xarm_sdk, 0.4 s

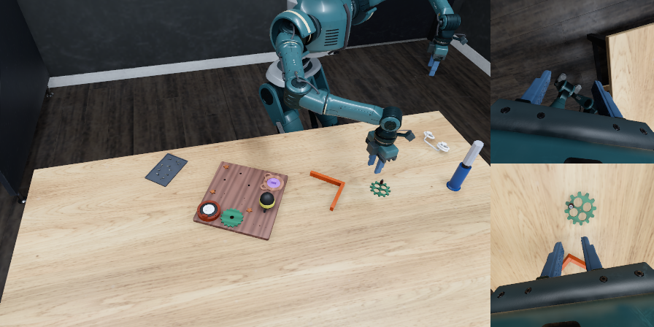R 550 -330 107, 0 0 -100, 90 -45 0, 31. L 422 319 154, 0 0 -100, 48 -88 0, 70. Base. Camera 877 -1278 1044, -50 49 -72, 71 71 -1
right.set_servo_cartesian([549.6, -330.4, 107.4, -179.8, 0.1, 63.6])
right.set_gripper_position(240)
left.set_servo_cartesian([421.7, 319.4, 154.0, -180.0, 0.0, 28.7])
left.set_gripper_position(543)
base.move(0.0, 0.0, 0.0)

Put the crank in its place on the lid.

right.set_servo_cartesian([572.2, -290.9, 76.0, -179.8, 0.4, 57.1])
left.set_servo_cartesian([421.1, 319.0, 152.7, -180.0, 0.0, 28.7])
base.move(0.0, -0.1, 0.0)
